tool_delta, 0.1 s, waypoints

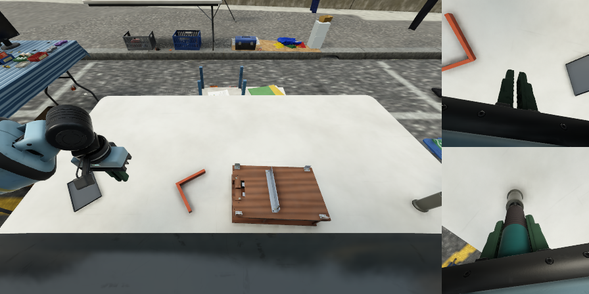R 762 442 200, -1 100 -1, -87 0 50, 33. L -300 432 226, 0 100 0, -100 0 0, 7. Base. Camera 615, 0 78 62, 100 0 0

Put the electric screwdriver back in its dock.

R500501499501500500467 L500500500500500499502 B500499500
